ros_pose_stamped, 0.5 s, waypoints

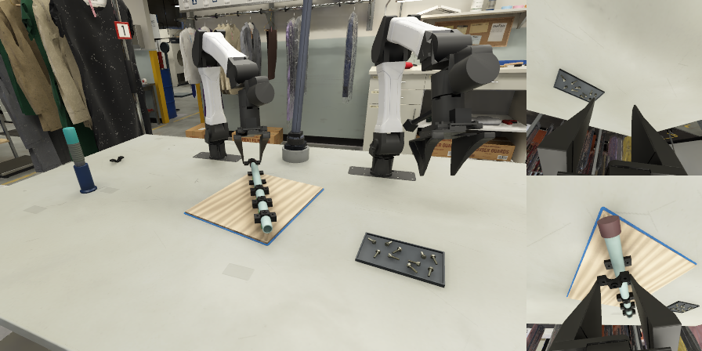R 242 -70 79, 31 14 -94, -46 89 -2, 48. L 314 402 126, 40 13 -91, -31 95 0, 61. Camera 971 268 381, -84 -35 -41, -37 93 -4
right_pose: {position: {x: 0.2424, y: -0.0697, z: 0.0791}, orientation: {x: -0.237, y: 0.956, z: 0.032, w: 0.168}}
right_gripper: {position: 0.0485}
left_pose: {position: {x: 0.3136, y: 0.4022, z: 0.1259}, orientation: {x: -0.153, y: 0.965, z: 0.032, w: 0.212}}
left_gripper: {position: 0.0614}

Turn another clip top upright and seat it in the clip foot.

right_pose: {position: {x: 0.2390, y: -0.0676, z: 0.0751}, orientation: {x: -0.239, y: 0.956, z: 0.032, w: 0.167}}
right_gripper: {position: 0.0455}
left_pose: {position: {x: 0.3137, y: 0.4022, z: 0.1259}, orientation: {x: -0.153, y: 0.965, z: 0.031, w: 0.211}}
